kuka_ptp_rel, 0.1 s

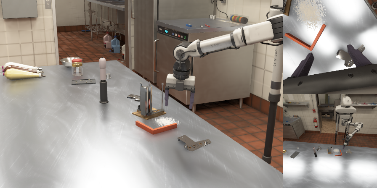R joints -52 101 106 101 78 67 -103, 749 13 135, 1 -11 -99, -86 51 -6, 89. Torso joints 683. Base. Camera 1420 1350 648, -34 -89 -30, -93 36 -1

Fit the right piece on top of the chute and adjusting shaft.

PTP_REL {A1 -2.60, A2 -0.28, A3 0.98, A4 0.26, A5 0.29, A6 -1.53, A7 -3.53}
GRIP(100.4)
